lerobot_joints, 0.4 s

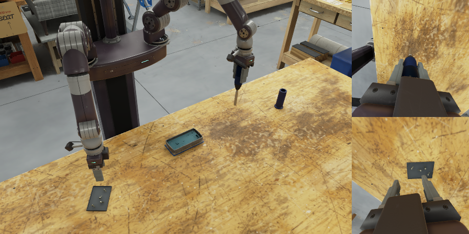R joints 17 61 4 89 0 26 -82, 489 -315 883, -2 0 -100, 91 -42 -2, 60. L joints 26 43 -6 99 0 43 64, 462 384 1048, 1 0 -100, 100 0 1, 37. Torso joints 802. Base. Camera 1256 -453 1767, -65 41 -65, 53 85 0
{"right_j1.pos": 16.7, "right_j2.pos": 61.3, "right_j3.pos": 3.9, "right_j4.pos": 89.0, "right_j5.pos": -0.2, "right_j6.pos": 26.2, "right_j7.pos": -81.6, "right_grip.pos": 64, "left_j1.pos": 26.0, "left_j2.pos": 42.9, "left_j3.pos": -5.6, "left_j4.pos": 99.4, "left_j5.pos": 0.3, "left_j6.pos": 42.9, "left_j7.pos": 63.7, "left_grip.pos": 40, "t1.pos": 801.6, "forward.pos": 0.0, "left.pos": 0.0, "turn_left.pos": 0.0}

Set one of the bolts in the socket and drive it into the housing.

{"right_j1.pos": 16.6, "right_j2.pos": 76.1, "right_j3.pos": 0.5, "right_j4.pos": 71.1, "right_j5.pos": 0.1, "right_j6.pos": 32.3, "right_j7.pos": -66.0, "right_grip.pos": 64, "left_j1.pos": 26.0, "left_j2.pos": 42.8, "left_j3.pos": -5.7, "left_j4.pos": 99.5, "left_j5.pos": 0.3, "left_j6.pos": 43.0, "left_j7.pos": 63.7, "left_grip.pos": 29, "t1.pos": 801.8, "forward.pos": -0.1, "left.pos": 0.0, "turn_left.pos": 0.0}
